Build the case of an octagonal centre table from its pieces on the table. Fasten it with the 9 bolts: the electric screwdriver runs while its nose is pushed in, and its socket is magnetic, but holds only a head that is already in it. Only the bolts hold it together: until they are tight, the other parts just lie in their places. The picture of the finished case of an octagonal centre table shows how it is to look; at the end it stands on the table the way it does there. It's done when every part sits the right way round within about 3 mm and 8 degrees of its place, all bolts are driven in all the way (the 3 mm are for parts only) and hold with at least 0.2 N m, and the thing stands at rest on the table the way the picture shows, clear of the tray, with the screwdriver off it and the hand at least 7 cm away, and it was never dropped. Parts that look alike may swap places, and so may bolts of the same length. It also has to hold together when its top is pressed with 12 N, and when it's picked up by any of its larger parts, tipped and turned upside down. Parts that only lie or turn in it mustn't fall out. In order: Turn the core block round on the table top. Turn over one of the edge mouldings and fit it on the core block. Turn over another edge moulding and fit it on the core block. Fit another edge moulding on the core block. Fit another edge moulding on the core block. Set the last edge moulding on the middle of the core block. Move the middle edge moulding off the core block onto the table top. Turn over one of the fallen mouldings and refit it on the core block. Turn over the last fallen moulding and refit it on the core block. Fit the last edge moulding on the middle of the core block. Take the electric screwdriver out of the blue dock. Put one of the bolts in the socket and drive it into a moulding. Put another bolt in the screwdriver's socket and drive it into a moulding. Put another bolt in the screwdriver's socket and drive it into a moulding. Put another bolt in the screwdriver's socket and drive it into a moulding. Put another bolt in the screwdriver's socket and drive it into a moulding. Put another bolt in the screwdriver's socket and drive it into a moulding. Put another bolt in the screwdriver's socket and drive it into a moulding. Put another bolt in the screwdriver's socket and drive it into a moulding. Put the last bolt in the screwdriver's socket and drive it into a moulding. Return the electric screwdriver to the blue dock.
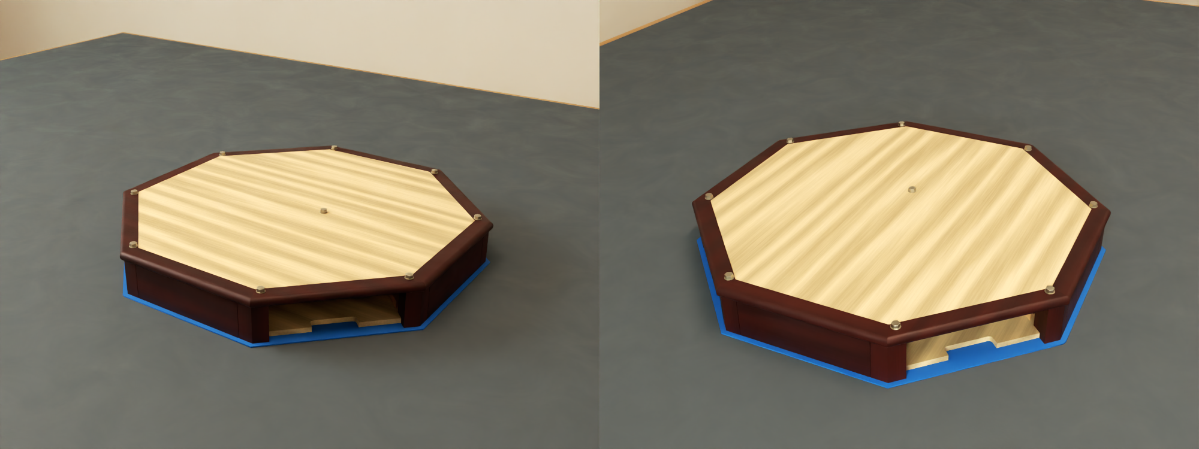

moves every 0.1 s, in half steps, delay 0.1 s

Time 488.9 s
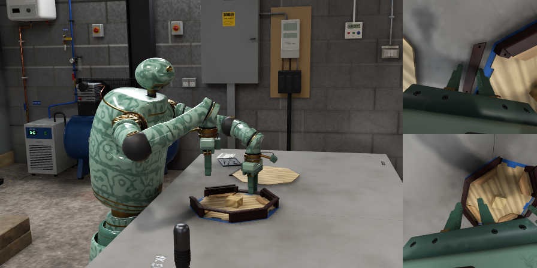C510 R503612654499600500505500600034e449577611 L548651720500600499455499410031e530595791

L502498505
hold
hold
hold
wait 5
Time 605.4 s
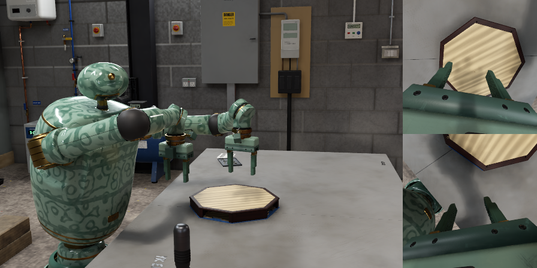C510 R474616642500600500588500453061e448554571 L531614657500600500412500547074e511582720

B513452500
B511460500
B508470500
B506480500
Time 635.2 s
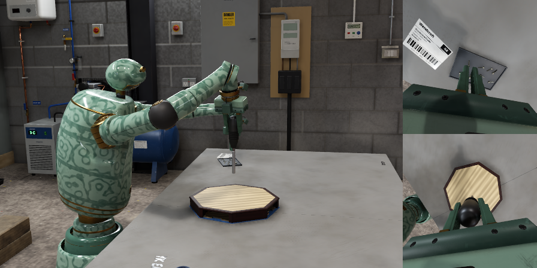C510 R527580680512597523589500454036e468555626 L535639853500600499540500408006e463586853

L499520502500490500500
L497512501
hold
hold
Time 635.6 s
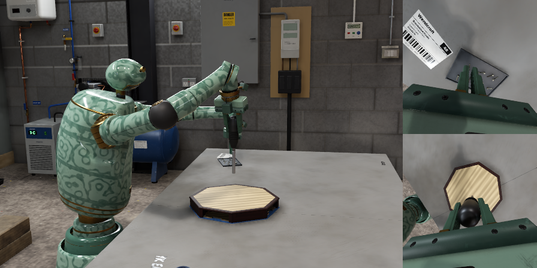C510 R527580680512597523589500454036e468555626 L535643854500600499544500410006e463588853

L500498500
hold
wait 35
L497502501
L498508499
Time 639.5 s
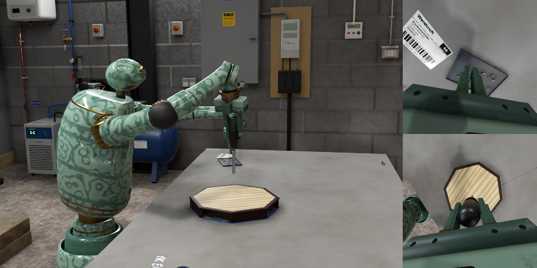C510 R527580680512597523589500454036e468555626 L535643854500600499544500410006e463588853

L498514499
L498520499
L496522498
L496520498
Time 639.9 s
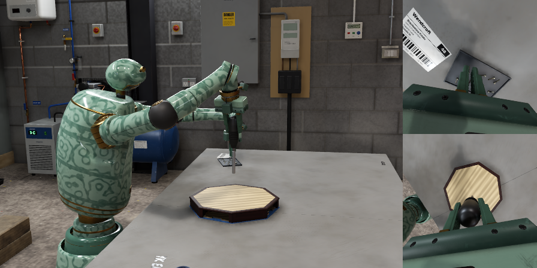C510 R527580680512597523589500454036e468555626 L535647853500600499544500410006e463590853

L497514501
L499510502
L500508500
L500508500
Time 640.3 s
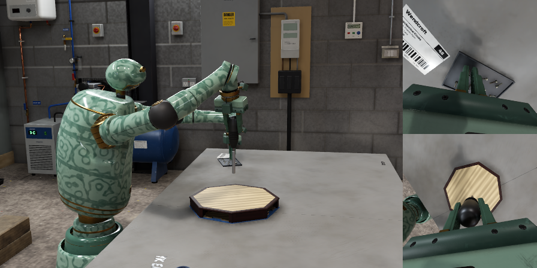C510 R527580680512597523589500454036e468555626 L535651853500600499544500410006e463591852

hold
L497502501
hold
hold
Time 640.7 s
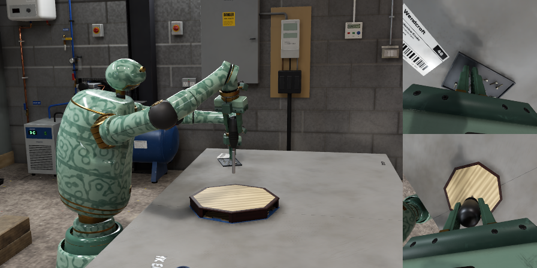C510 R527580680512597523589500454036e468555626 L535651853500600500544500410006e463591852

hold
hold
L498502499500500500493
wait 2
L500502500
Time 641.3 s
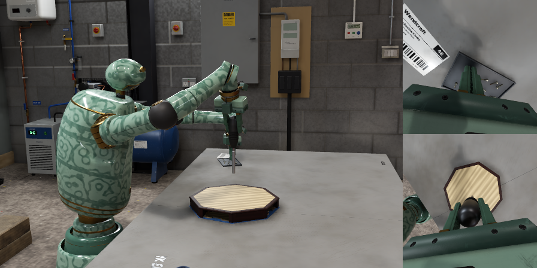C510 R527580680512597523589500454036e468555626 L535651854500600500544500410001e463591852

hold
hold
L498494499
L497482501
L497466501
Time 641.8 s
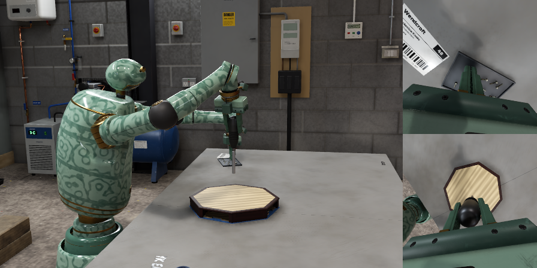C510 R527580680511597523589500454036e468555626 L535649854500600500544500410001e462591853

L498454499
L498456499
L500468500
L497482501
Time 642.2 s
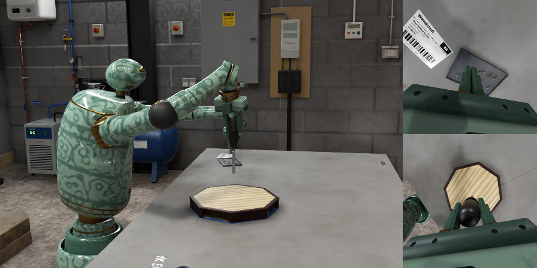C510 R527580680512597523589500453036e468555626 L535641853500600500544500410001e462587853

L497490501
hold
hold
hold
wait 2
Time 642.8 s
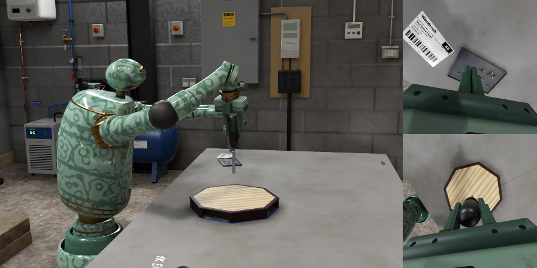C510 R527580680512597523589500454036e468555626 L535640854500600500544500410001e462587854

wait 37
R498498504501500498500
R497500514
R498504529503500499500
R498510549505500498500
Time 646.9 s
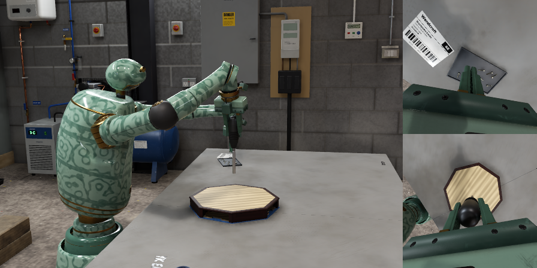C510 R527581682512596523588500453036e469556627 L535640854500600500544500410001e462587853

R497516569507502495500
R495520584510502494500
R494522590512500495500
R498522592512500495500
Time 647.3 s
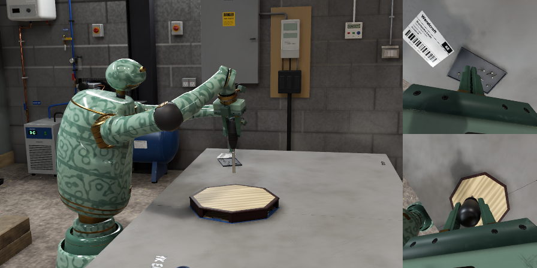C510 R527585698515594529588500453036e474558632 L535640854500600500544500410001e462587853

R497522594512500495500
R495522593513500493500
R495522593514500492500
R494522595515498492500
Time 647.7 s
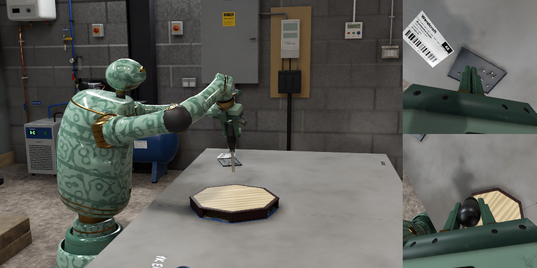C510 R527591718519591537588501452036e480562640 L535640854500600500544500410001e462587853

R494520595515496492500
R495518593515496492500
R497518594518496492500
R500520593518496492500
